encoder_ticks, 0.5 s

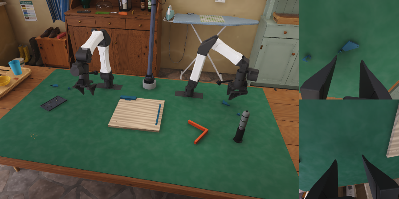R joints -6 -2 105 61 88 -5, 344 -327 121, 26 0 -97, 0 100 1, 60. L joints -77 9 108 63 93 18, 125 558 63, -4 2 -100, -99 -10 4, 57. Camera 1441 267 916, -80 -15 -58, -18 98 0
1985,2029,3248,2745,3053,1991,60,1169,2148,3279,2759,3101,2257,57

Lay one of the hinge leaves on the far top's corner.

1985,2029,3248,2745,3053,1991,60,1190,2090,3350,2755,3165,2692,46
